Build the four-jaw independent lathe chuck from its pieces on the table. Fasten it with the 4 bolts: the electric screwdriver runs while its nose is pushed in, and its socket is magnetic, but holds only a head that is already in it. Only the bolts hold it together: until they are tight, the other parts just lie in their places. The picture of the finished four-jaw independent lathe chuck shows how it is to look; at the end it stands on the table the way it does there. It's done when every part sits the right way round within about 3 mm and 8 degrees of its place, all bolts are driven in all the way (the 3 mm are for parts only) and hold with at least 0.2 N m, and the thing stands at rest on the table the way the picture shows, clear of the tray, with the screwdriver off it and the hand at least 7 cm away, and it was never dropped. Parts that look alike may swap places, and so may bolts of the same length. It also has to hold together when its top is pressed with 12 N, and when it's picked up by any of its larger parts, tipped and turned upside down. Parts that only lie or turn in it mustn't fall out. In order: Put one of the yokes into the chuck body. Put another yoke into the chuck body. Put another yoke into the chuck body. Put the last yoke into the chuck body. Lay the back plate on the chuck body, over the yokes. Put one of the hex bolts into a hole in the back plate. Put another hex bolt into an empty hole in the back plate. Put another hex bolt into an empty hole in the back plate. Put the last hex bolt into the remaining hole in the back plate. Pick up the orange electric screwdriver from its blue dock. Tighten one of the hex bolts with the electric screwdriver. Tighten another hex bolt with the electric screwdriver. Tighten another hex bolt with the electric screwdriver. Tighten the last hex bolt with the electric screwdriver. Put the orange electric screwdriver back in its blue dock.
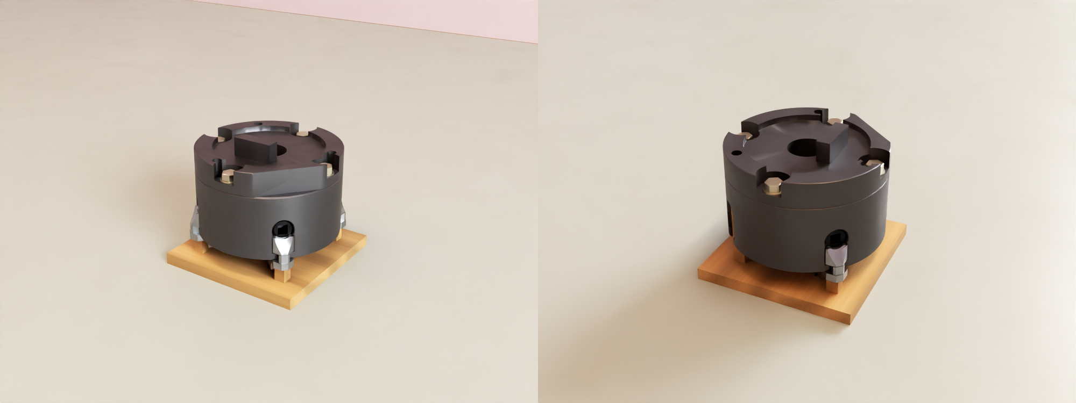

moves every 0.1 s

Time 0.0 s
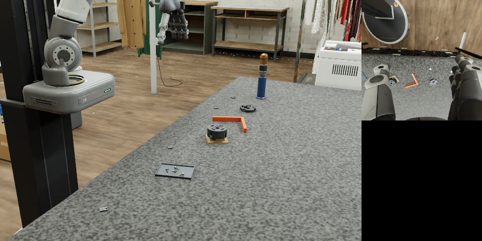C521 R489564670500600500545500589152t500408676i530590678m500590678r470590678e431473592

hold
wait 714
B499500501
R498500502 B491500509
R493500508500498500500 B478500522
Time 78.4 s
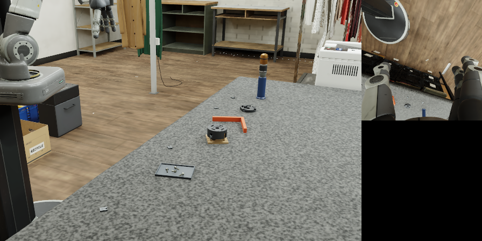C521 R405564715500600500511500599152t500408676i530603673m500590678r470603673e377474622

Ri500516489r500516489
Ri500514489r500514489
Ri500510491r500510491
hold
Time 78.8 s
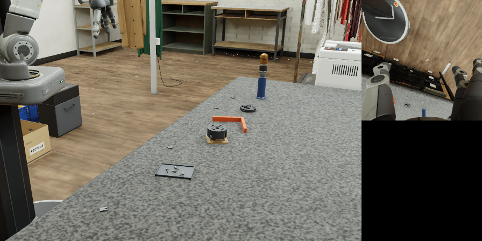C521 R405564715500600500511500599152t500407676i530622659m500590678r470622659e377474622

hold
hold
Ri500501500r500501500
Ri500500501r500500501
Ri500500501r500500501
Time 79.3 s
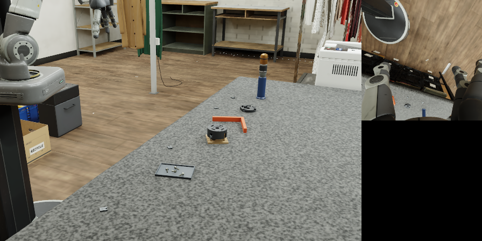C521 R405564715500600500511500599152t500407676i530625656m500590678r470625656e377474622

hold
hold
hold
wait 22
R501500499t500502500m500498500
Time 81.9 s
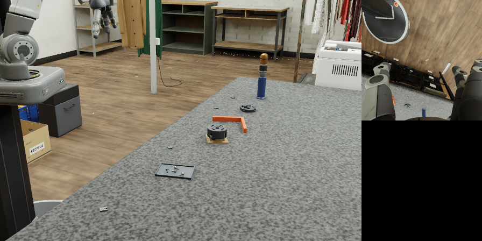C521 R405564715500600500511500599152t500407676i530623658m500590678r470623658e377474622

R510504496500499499500t500511500m500489500
R521510492500497497500t500512500m500488500
R531516489500496496500t500510499m500489499
R538519487501495495500t500508499m500490499
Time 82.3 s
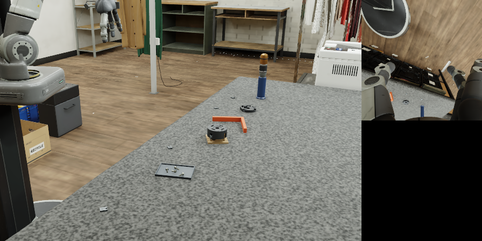C521 R413568712504600500507500600135t500419676i530623658m500577678r470623658e379474622

R541520486501494494500t500507500m500489500
R542521485501494494500t500507500m500488500
R544522485501494494500t500507500m500488500
R546523484501494494500t500507500m500488500
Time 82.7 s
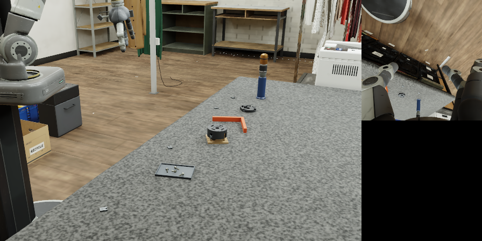C521 R435579704513599502496498600110t500428676i530623658m500561678r470623658e384475620

R545521484501495494500t500508499m500488500
R543520485501495494500t500508499m500488500
R543520486501494493500t500509499m500488496
R546520485502494493500t500509500m500488491
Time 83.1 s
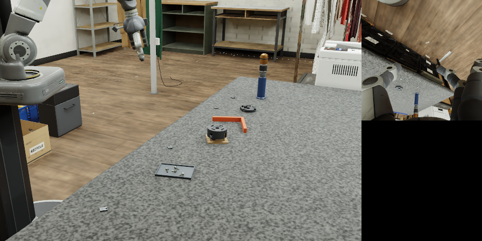C521 R455589698522598505487498599085t500437676i530623658m500546676r470623658e391478620

R546520485502494494500t500510500m500487484
R545520485502494494500t500510500m500488486
R544519485503495493500t500510500m500489491
R543519485503495493500t500512493m500490497
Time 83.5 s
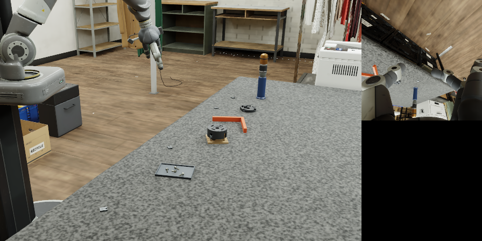C521 R476598691529595510479496598059t500448676i530623658m500531660r470623658e400482618

R544520485502495494500t500512489m500489500
R545522485502494494500t500512485m500488500
R545524485503494494500t500512488m500495500
R544522485504494494500t500510492m500495499
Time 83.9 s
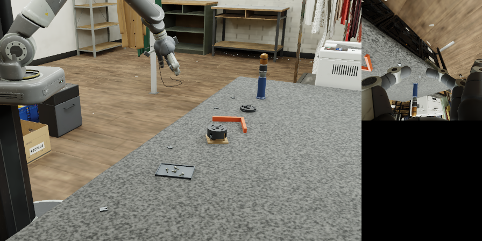C521 R496608684536592516470496595031t500465660i530623658m500520660r470623658e410489616

R543521485503494494500t500507497m500498500
R542520485503495494500t500506500
R543521484503495494500t500505500m500499500
R545521483504495494500t500507500
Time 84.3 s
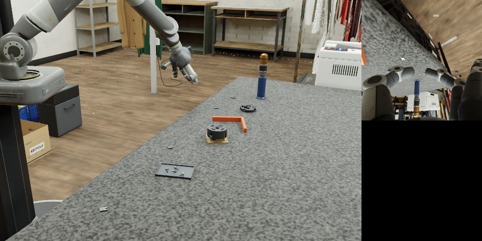C521 R515617677541588522461495592022t500472658i530623658m500518660r470623658e422498611

R545522483504494494500t500506500
R545521483504494494500t500505500
R542521485504495494500t500505500
R539520486504495495500t500500499m500498499
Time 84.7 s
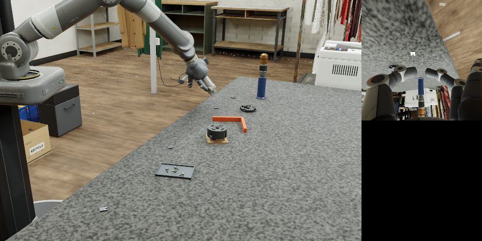C521 R534627670546584530453493588016t500478658i530623658m500518660r470623658e434512602

R528518492503497496500t500502499i500499501m500495498r500499501
R516516496502499497500t500503498i500495504m500492497r500495504
R506509500i500491507m500494497r500491507
Rt500502501i500503497m500504502r500503497
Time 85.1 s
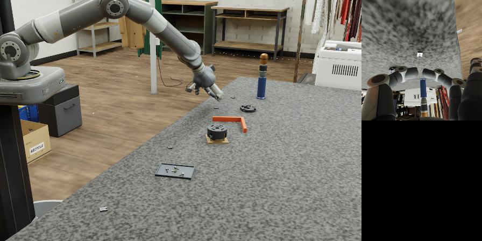C521 R541633669547582533451493587007t500480656i530617663m500511657r470617663e440522598

hold
R499500501t500500501
hold
Rm500501500
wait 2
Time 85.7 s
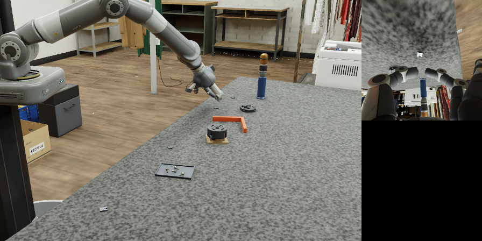C521 R540632669548581533451493587013t500481658i530624657m500517660r470624657e440522599

hold
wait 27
R500505499
R500511499500501500500
R499518499500503500500
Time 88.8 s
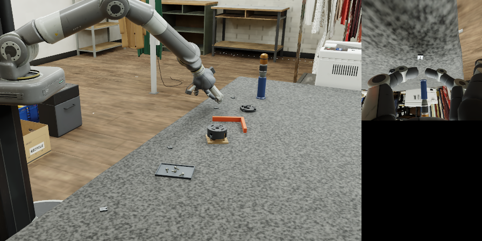C521 R541636668548581533452493588014t500481658i530624657m500517660r470624657e440523599

R498522499500504500500
R498519500500503500500
R500512499500502500500
R500507499
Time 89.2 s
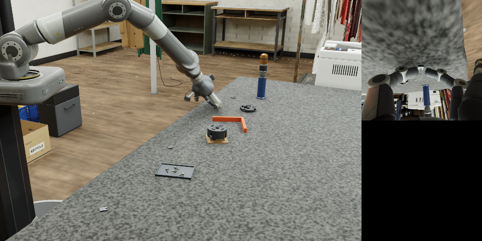C521 R540643668549582531456493590014t500480658i530624657m500517660r470624657e441525604

R499505500
hold
R500500500
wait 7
R500501500
hold
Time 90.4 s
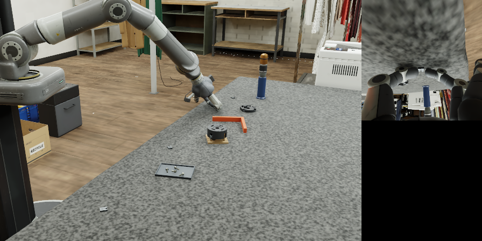C521 R540644668549582531456493589013t500481657i530624657m500517660r470624657e441526605

hold
hold
hold
hold
hold
Rt500499501
hold
hold
hold
hold
hold
hold
hold
Rt500499501
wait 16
Rt500499502
Rt500505501m500495500
Rt500505500
Rm500495500
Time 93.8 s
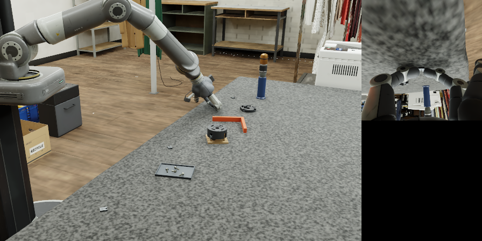C521 R540644668549582531456493590007t500484658i530624657m500514660r470624657e441526605

Rt500504500m500495500
Rt500500499m500498498
Rt500501498i500495505m500496497r500495505
Ri500493506r500493506
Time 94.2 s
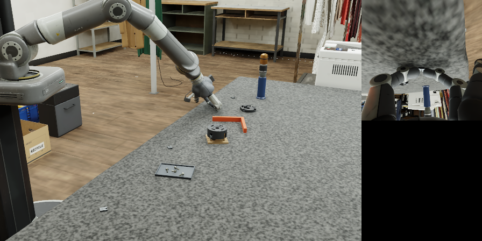C521 R540644668549582531456493590007t500483658i530622659m500513660r470622659e441526605

Rt500503499i500493506m500495498r500493506
Ri500493506r500493506
Ri500493505r500493505
R500498500
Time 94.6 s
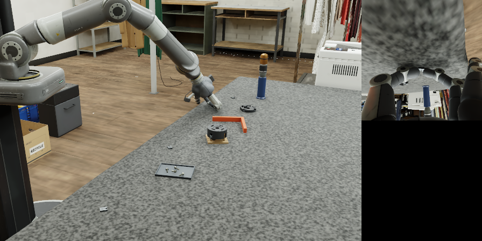C521 R540644668549582531456493589006t500483658i530615665m500513660r470613667e441526605

R500492500i500497502r500498502
R500486499i500495503r500496502
R500483499i500494504
R500486500t500503498r500498501
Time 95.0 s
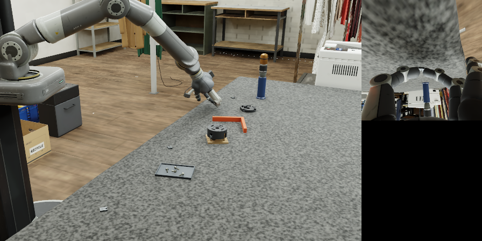C521 R540638668549581531456493589006t500483658i530609669m500513660r470608669e440523604

Ri500495503r500497502
hold
R501499500
hold
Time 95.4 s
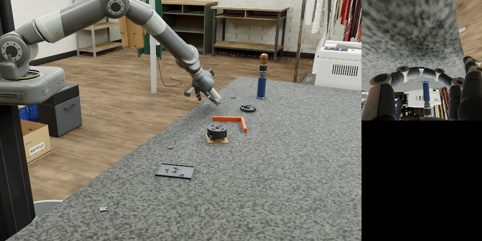C521 R540637668549582531456493589006t500483658i530606671m500513660r470606671e440522603

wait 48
R499500499
R496499493499505502500
R491496484499512505500
R485494476500519507500
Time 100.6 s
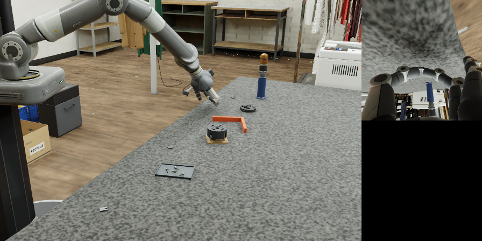C521 R538637664549583526464492593006t500483658i530606671m500513660r470606671e438519605

R482494468500524509500
R481494465500526511500
R481494464501527511500
R483494464502527511500
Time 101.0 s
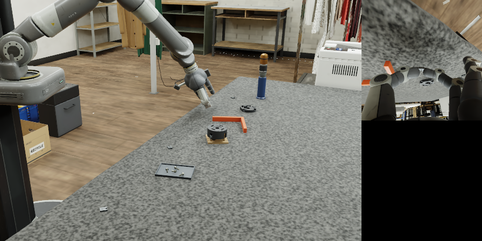C521 R530634649543590510504487599006t500483658i530606671m500513660r470606671e431509610

R484494464503527511500
R486495464504527511500
R488494464505526510500
R491494463506526509500
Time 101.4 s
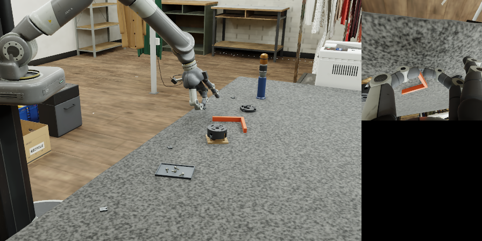C521 R523632633531595501545485588006t500483658i530606671m500513660r470606671e429505606

R492494463507526508500
R495494466508525507500
R497495469508524505500
R499495468509524504500m500495497
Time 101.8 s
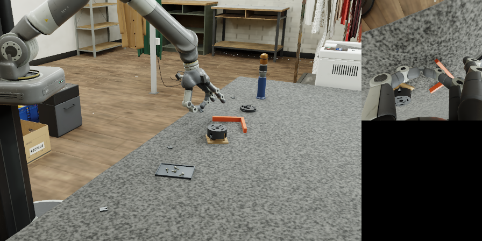C521 R520629618522598502577481562006t500483658i530606671m500513660r470606671e428503598

R500494466510525504500
R502493464510525503500
R504494464511526502500
R506495464511527500500
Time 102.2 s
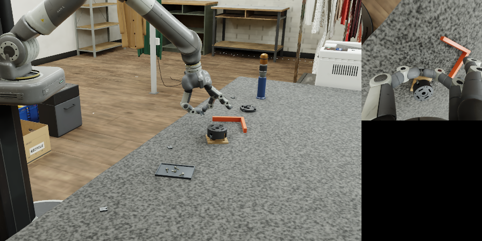C521 R521627602520597510595478523006t500483658i530606671m500513660r470606671e427502588

R508495462511527499500
R510494463511527498500
R513494464511528496500
R513495465510527494500
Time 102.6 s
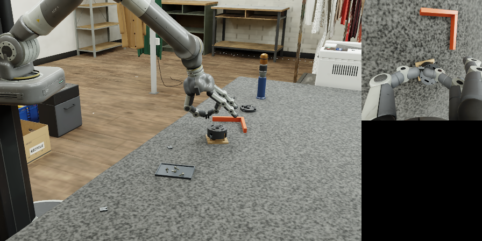C521 R526624586529594516594475477006t500483658i530606671m500513660r470606671e425501579

R512497467509525494500
R509501476506519495500
R505506487503510497500
R501506495501504498500
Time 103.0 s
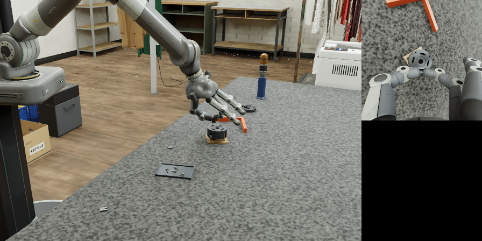C521 R530624575540591515582473449006t500483658i530606671m500513660r470606671e424502573

R500502498
hold
R500499501500500500500
hold
R500500500
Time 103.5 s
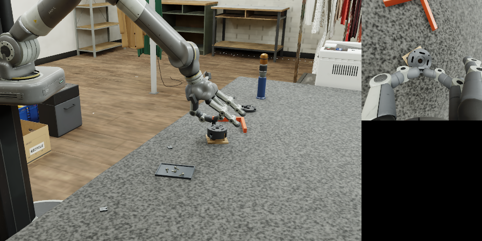C521 R530625575541590515581472448006t500483658i530606671m500513660r470606671e424502573

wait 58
R500500500
R500503500t500505497i500497502m500492496r500497501
R500507499i500494503r500495502
R500508499500499500500i500494503r500494503
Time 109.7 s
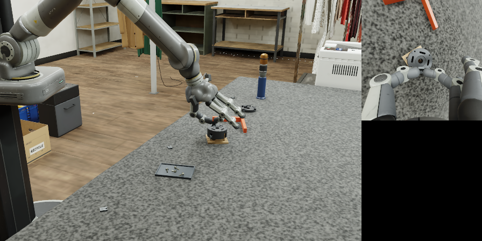C521 R530627575541590515581472448006t500483658i530602673m500513660r470602673e425503573

R500507499i500494503r500494503
R500505500501500499500i500495502r500494503
R500503501502500498500i500496502
R499503500506500494500i500497501
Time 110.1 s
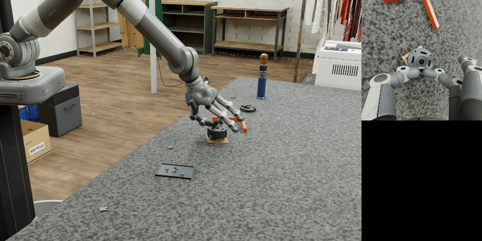C521 R530629575542589516581472448006t500483658i530596675m500513660r470596675e425504570

R499503500511500490500e487507455
R497503497514500489500r500499501e484514445
R497503498514499488500e481522438
R497502498512499489500
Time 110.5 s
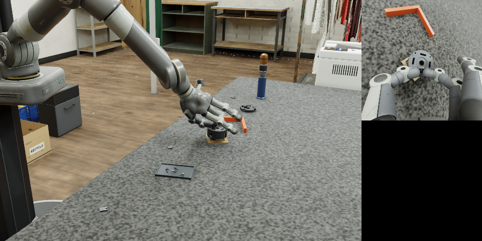C521 R530630575556576533576468443006t500483658i530595676m500513660r470595676e419510549

R497502497511498491500
R498501498508498494500
hold
hold
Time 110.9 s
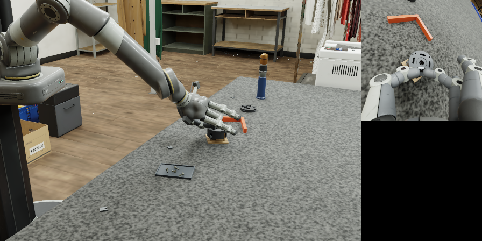C521 R529630574561569540575468442006t500483658i530595676m500513660r470595677e413518534

hold
hold
hold
hold
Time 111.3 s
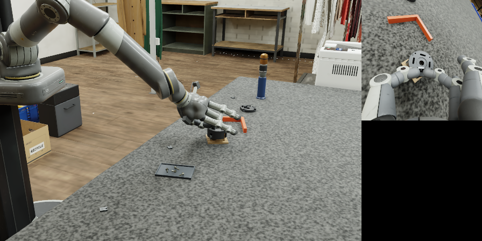C521 R529630574561568540575468442006t500483658i530595676m500513660r470595677e413519533

hold
hold
hold
hold
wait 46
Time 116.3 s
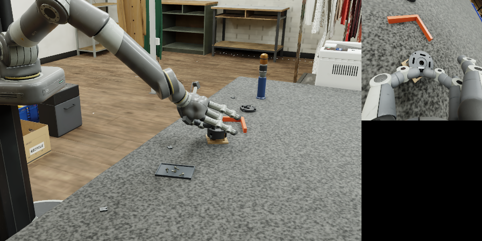C521 R529630574561568540575468442006t500483658i530595676m500513660r470595677e413519533

R500500500501500500500
R499500499505498499500
R499501498509497500500
R499502498511498502500
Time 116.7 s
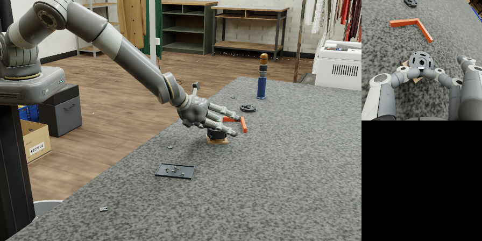C521 R529630574560565546576472441006t500483658i530595676m500513660r470595677e412522530

R500502499512499504500
R501502499513501506500t500505497
R501503499513502507500
R501502499511502506500
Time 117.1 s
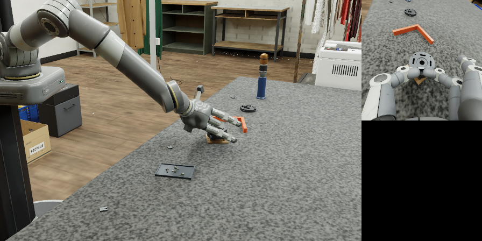C521 R529631573555560559577493436006t500484658i530595676m500513660r470595677e414527529

R500501499508502505500
R500501499504501503500
R500500500502501502500
R500500500
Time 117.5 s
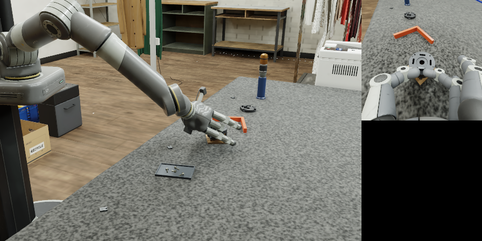C521 R529631573553558562576500435006t500484658i530595676m500513660r470595677e415529529

hold
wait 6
Rt500502499m500496498
Rt500499500m500501500
Rt500498500m500502500
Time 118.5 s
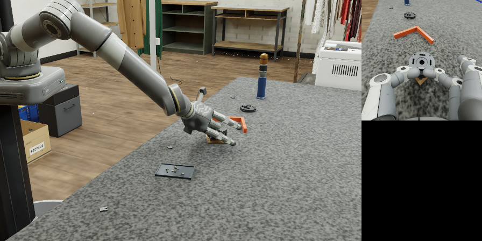C521 R529631573553558562576500435006t500483658i530595676m500513660r470595677e415529529

Rt500497500m500503500
Rt500497500i500505498m500504500r500505497
Ri500517491r500517491
Ri500520489r500517490
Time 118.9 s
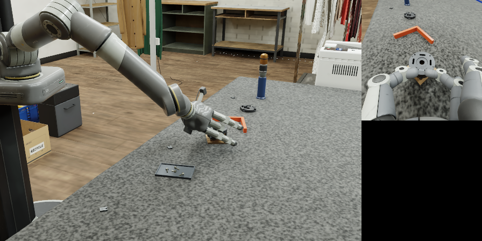C521 R529631573553558562576500435013t500480658i530605671m500517660r470605671e415529529

Ri500519488r500516490
R499497498i500514490r500513490
R496493496i500509492r500512491
R492490492r500508493
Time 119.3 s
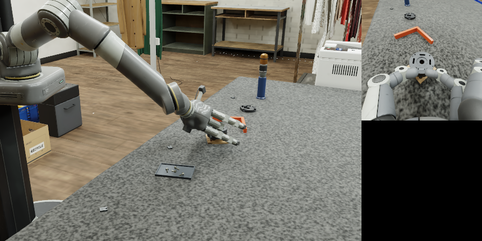C521 R528630572553558561576500434014t500480658i530621660m500517660r470620661e414528529

R490489490i500503497
R492492492r500502498
R497496497
hold
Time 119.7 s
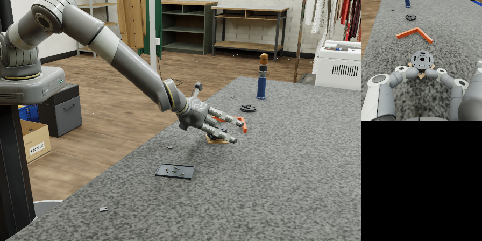C521 R525626569553558561576500434014t500480658i530624657m500517660r470624657e411525528

hold
hold
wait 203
R498500500496503504500
R496499500491507509500
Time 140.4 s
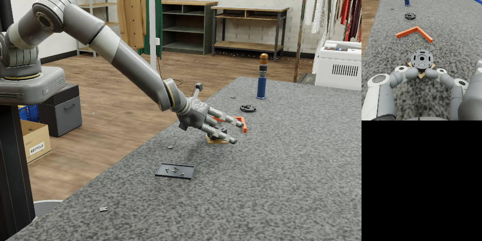C521 R525627569553559561575501434014t500480658i530624657m500517660r470624657e412522530

R493498501487511513500
R492499500485513516500e512457553
R493499499484514517500e513463560
R493498499486515517500e515471562
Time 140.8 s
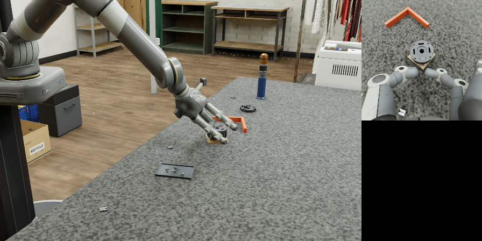C521 R522627568546582536560501420014t500480658i530624657m500517660r470624657e416505550

R492498499487516518500e515479560
R492498498488517519500e515488556
R491500498490519519500e515496550
R488501498491523519500
